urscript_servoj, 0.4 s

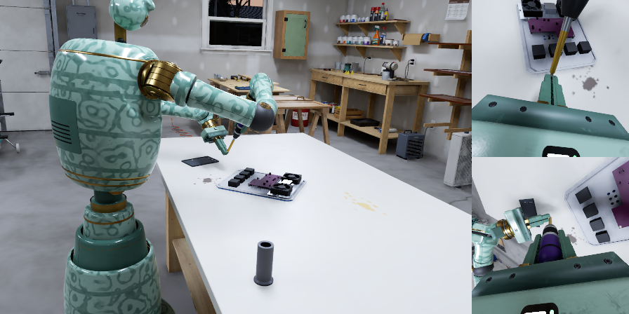R joints 67 48 -52 101 123 -100 -100, 505 -184 213, 4 50 -87, -6 -86 -50, 32. L joints 68 12 -78 71 112 -58 142, 511 -97 88, -5 -74 -67, -100 7 0, 2. Torso joints 306. Base. Camera -716 -1223 557, 72 63 -28, 66 -75 4
servoj([1.1702, 0.8413, -0.9139, 1.7634, 2.1384, -1.7492, -1.7472]) # right
rq_move(182) # right
servoj([1.1826, 0.2165, -1.3638, 1.2323, 1.9566, -1.0089, 2.4847]) # left
rq_move(251) # left
set_torso([0.306])
set_base([0.000, 0.000, 0.0000])

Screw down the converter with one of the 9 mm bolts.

servoj([1.1577, 0.8313, -0.9155, 1.7622, 2.1197, -1.7375, -1.7515]) # right
rq_move(255) # right
rq_move(255) # left
set_base([0.000, 0.000, 0.0001])
